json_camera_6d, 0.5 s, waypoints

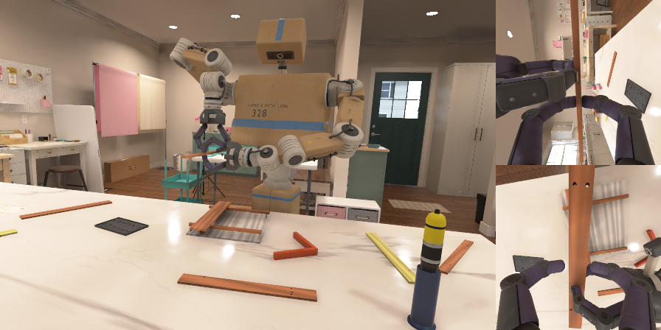R -124 -43 1022, -4 99 16, 91 10 -39, 35, tips 0 -27 130, 0 25 131. L -152 -40 986, -91 -10 39, -4 99 16, 0, tips 0 10 130, 0 -7 130. Base. Camera 378, 4 -99 -16
{"right": {"position": [-0.124, -0.043, 1.022], "rotation": [0.405, -0.129, 0.905, 0.914, 0.097, -0.395], "gripper": 0.035, "thumb": [0.000, -0.027, 0.130], "index": [0.000, 0.025, 0.131]}, "left": {"position": [-0.152, -0.040, 0.986], "rotation": [0.403, -0.126, 0.907, -0.042, 0.987, 0.155], "gripper": 0.000, "thumb": [0.000, 0.010, 0.130], "index": [0.000, -0.007, 0.130]}, "base": [0.000, 0.000, 0.000]}

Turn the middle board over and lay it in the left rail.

{"right": {"position": [-0.127, -0.053, 1.022], "rotation": [0.405, -0.139, 0.904, 0.914, 0.093, -0.395], "gripper": 0.037, "thumb": [0.000, -0.027, 0.130], "index": [0.000, 0.027, 0.131]}, "left": {"position": [-0.151, -0.040, 0.986], "rotation": [0.403, -0.126, 0.907, -0.042, 0.987, 0.156], "gripper": 0.000, "thumb": [0.000, -0.003, 0.121], "index": [0.000, 0.013, 0.115]}, "base": [0.000, 0.000, 0.000]}
